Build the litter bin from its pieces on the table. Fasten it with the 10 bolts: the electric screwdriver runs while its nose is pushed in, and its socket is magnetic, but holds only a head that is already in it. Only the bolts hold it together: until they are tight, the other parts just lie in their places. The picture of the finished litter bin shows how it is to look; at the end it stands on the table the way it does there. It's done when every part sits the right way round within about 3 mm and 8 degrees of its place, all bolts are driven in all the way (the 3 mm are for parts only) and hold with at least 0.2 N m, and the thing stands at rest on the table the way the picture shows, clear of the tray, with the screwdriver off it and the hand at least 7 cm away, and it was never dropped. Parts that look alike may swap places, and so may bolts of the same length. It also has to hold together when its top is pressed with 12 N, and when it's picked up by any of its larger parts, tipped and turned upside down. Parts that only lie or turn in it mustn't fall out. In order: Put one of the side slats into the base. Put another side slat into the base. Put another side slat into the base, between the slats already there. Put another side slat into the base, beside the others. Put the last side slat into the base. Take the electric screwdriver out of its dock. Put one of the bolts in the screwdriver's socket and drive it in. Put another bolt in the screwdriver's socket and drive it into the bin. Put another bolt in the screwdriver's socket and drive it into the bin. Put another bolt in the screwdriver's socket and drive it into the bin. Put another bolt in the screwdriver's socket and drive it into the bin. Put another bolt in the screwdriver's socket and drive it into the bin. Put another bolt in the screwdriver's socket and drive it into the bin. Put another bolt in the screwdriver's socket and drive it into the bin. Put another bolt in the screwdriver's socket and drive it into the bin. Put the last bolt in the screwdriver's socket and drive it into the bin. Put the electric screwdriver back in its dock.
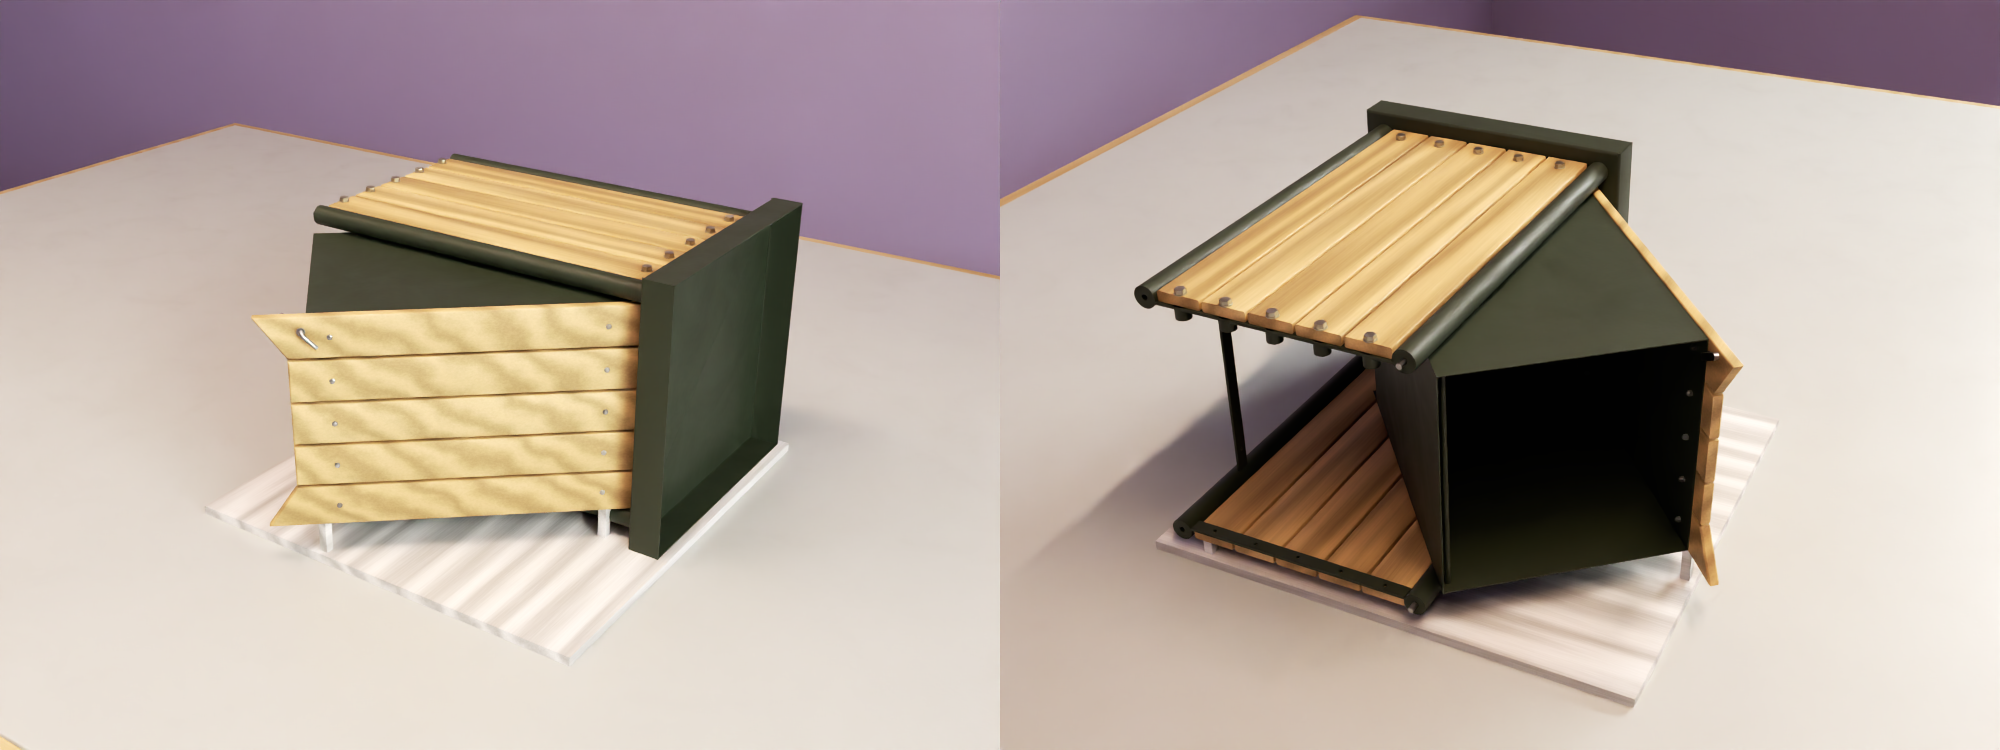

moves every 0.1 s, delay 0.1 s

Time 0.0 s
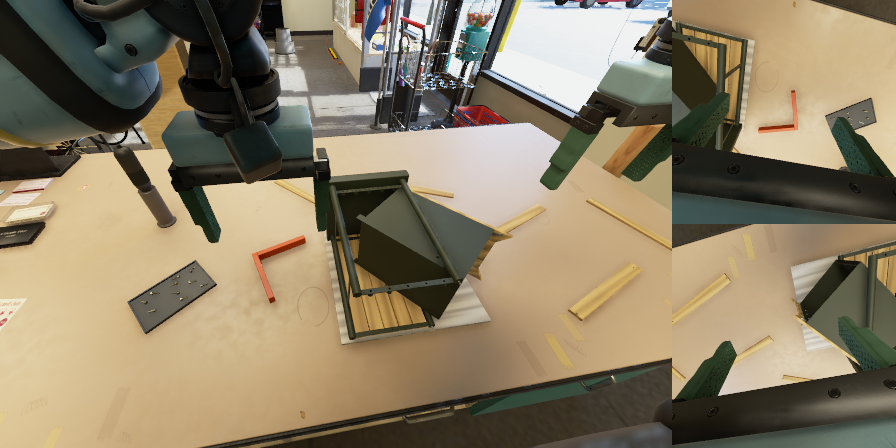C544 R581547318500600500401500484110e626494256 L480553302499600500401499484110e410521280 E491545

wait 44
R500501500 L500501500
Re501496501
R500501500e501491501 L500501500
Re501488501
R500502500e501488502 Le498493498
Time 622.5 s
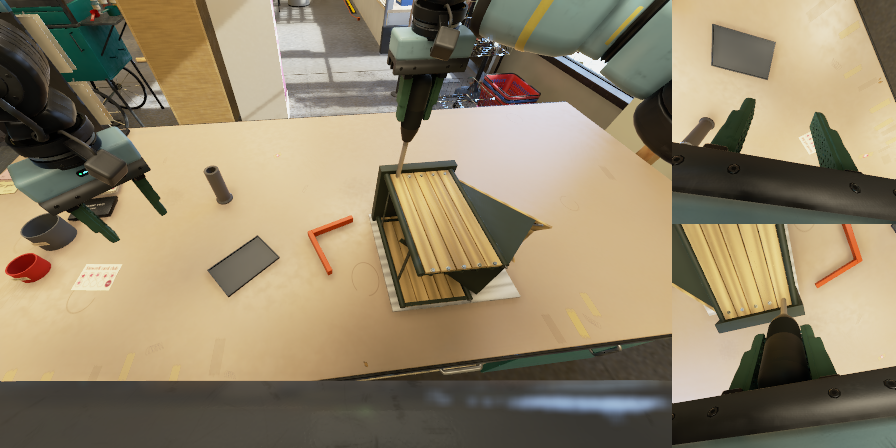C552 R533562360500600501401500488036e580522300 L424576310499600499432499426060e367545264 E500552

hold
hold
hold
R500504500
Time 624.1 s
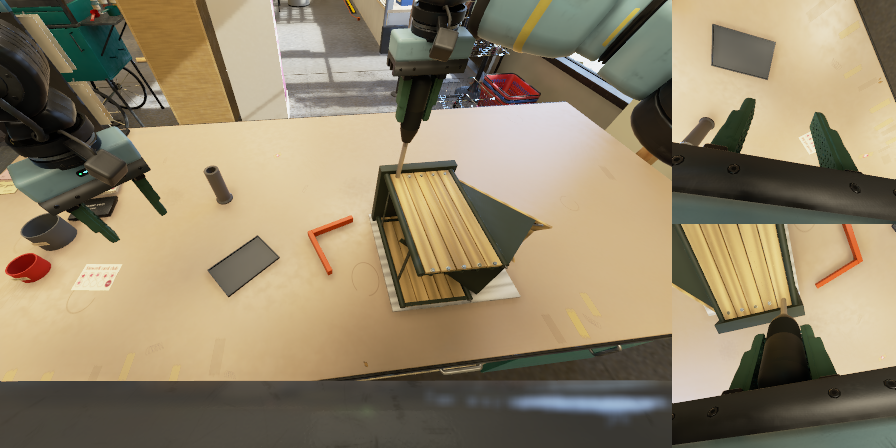C552 R533562360500600501401500488036e580523300 L424576310499600499432499426060e367545264 E500552

hold
hold
hold
hold
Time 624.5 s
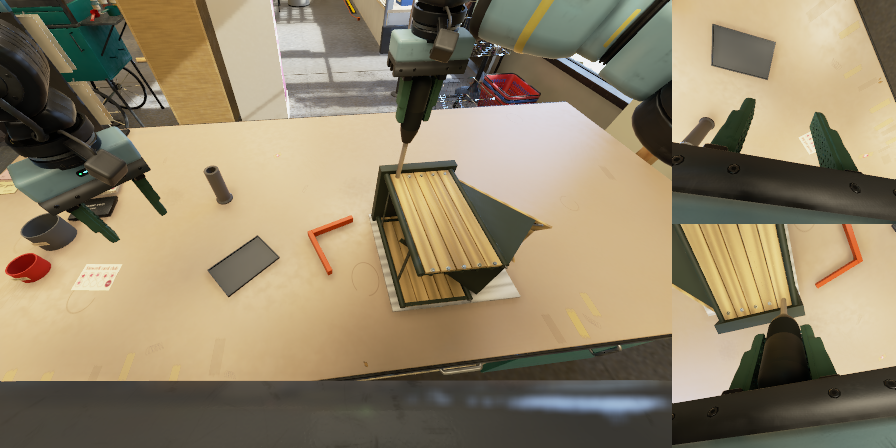C552 R533563360500600501401500488036e580523300 L424576310499600499432499426060e367545264 E500552

R500504501
R501505501
hold
R501505500
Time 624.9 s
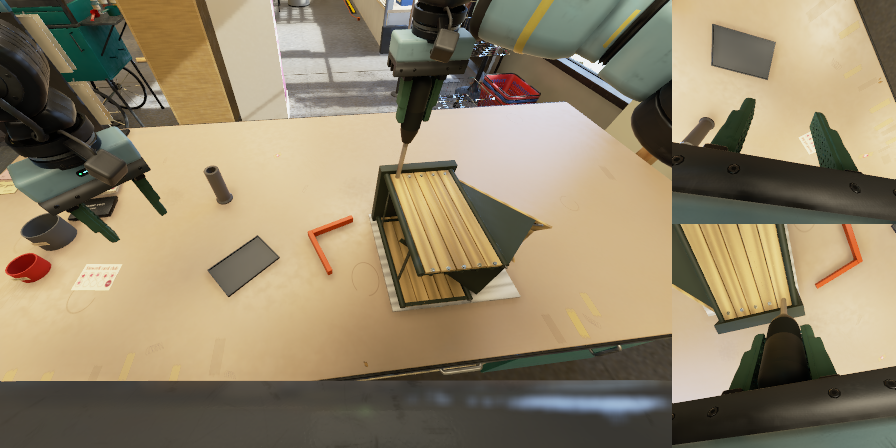C552 R534563360500600501401500488036e580523300 L424576310499600499432499426060e367545265 E500552

hold
hold
hold
hold
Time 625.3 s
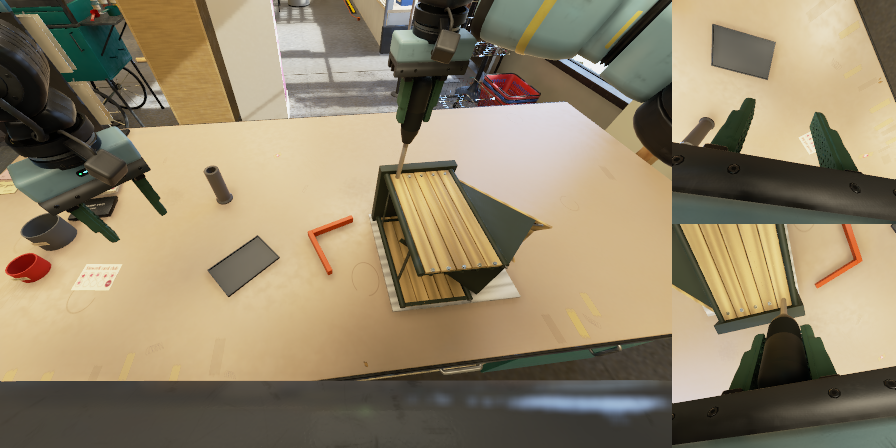C552 R534563360499600501401499488036e581523300 L424576310499600499432499426060e367545264 E500552

hold
R500505500
hold
R499505501
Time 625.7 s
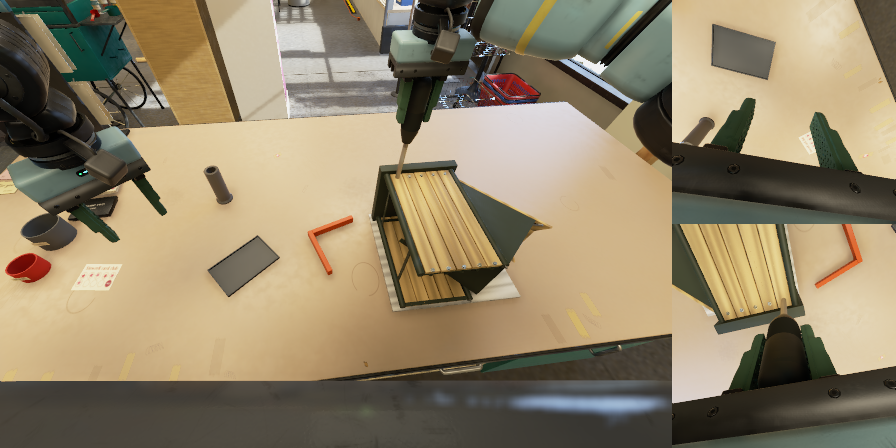C552 R534563360499600501401500488036e581523300 L424576310499600499432499426060e367545264 E500552

hold
hold
hold
hold
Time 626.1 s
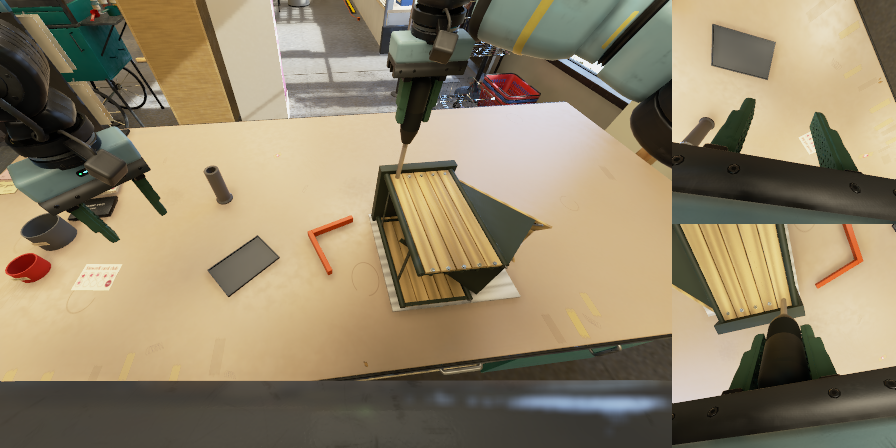C552 R533563360500600501401500488036e580523300 L424576310499600499432499426060e367545265 E500552

hold
hold
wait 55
R500503501
R500500501
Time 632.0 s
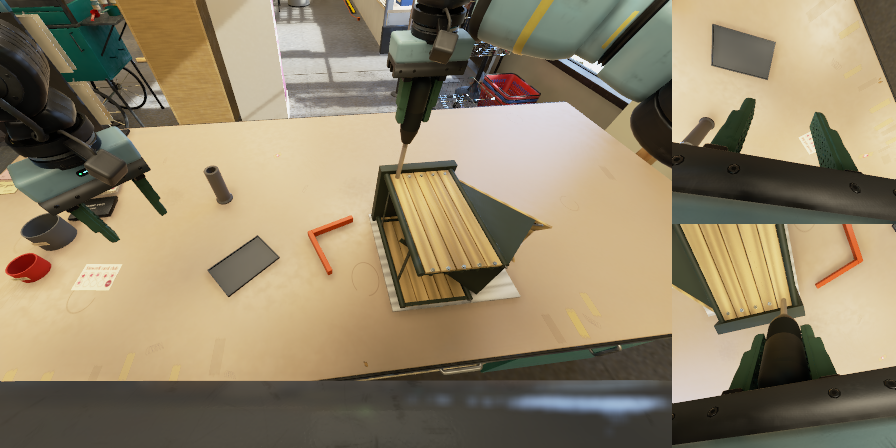C552 R533563360500600501401500488036e580523300 L424576310499600499432499426060e367545265 E500552

R501497501
R501494500
R500489499e499491498
R500482499
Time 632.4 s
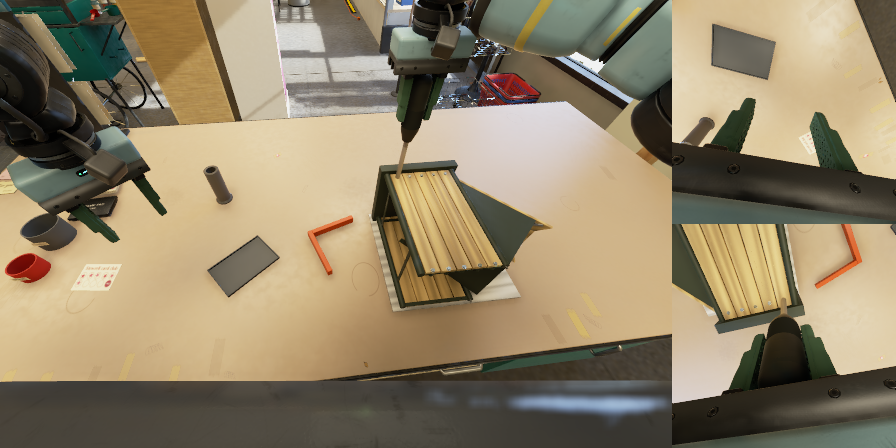C552 R534561360499600500401499488036e580521300 L424576310499600499432499426060e367545264 E500552

R499480496
R499480488
R498479478
R498484465
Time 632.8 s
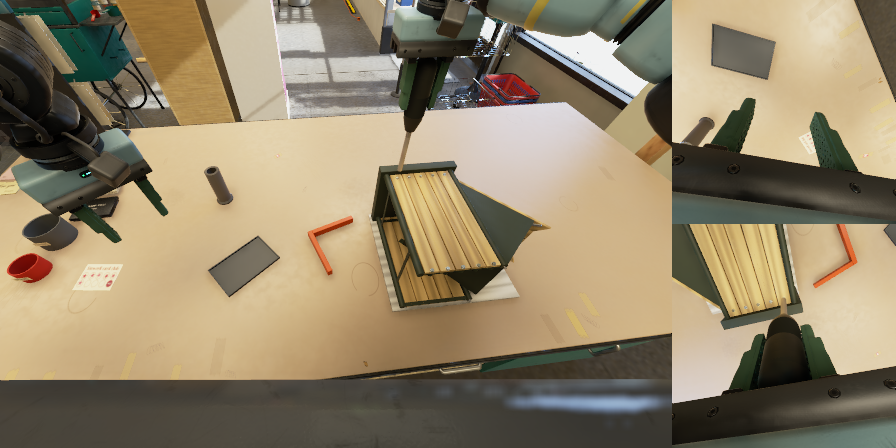C552 R534555358500600501401500488036e580519299 L424577311499600499432499426060e367546264 E500552

R497490457e528493490
R497493456
R498493463
R499497475e513495493
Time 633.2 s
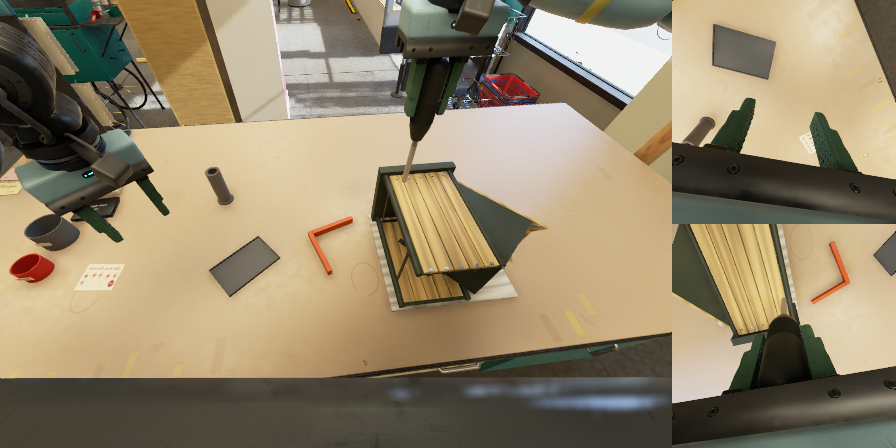C552 R532550342500600502401500488036e591517296 L424578311499600499432499426060e367546265 E500552

R500496486 Le500503501
Re503495497
Le500504502
Re500494498
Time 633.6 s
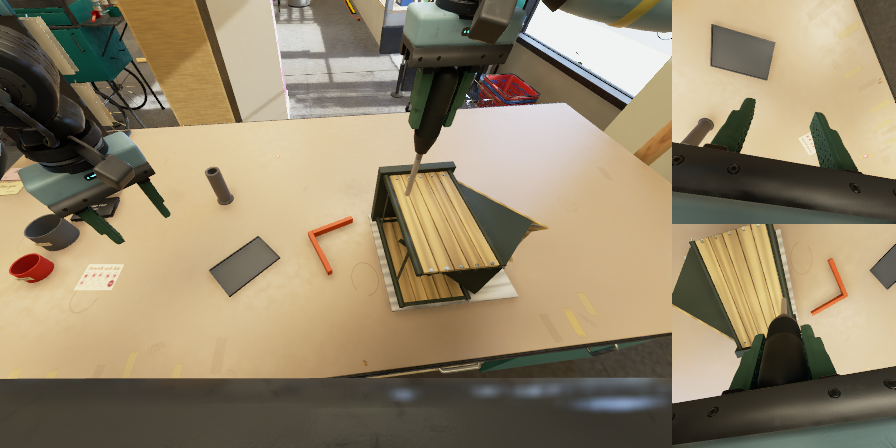C552 R532550335500600501401500488036e595515294 L424578311499600499432499426060e367546265 E500552

Le500504501
hold
R500503499
hold
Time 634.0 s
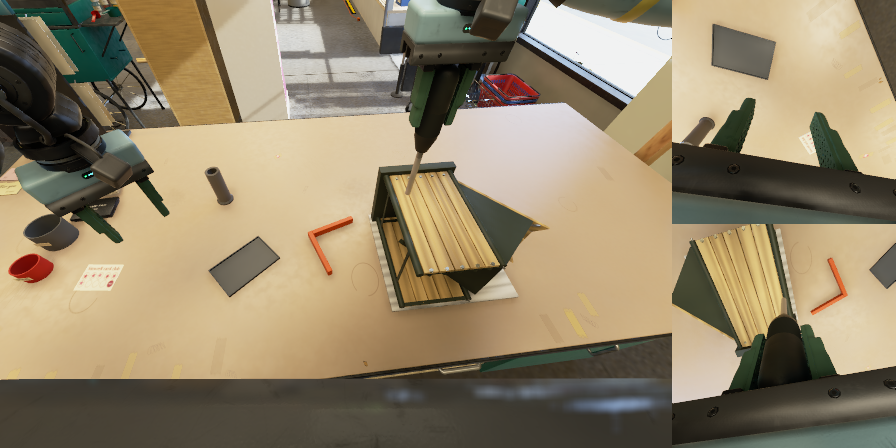C552 R532549334500600500401500488036e595515293 L424578311499600499432499426060e367546264 E500552

hold
B500502504
B500507515
B501515531
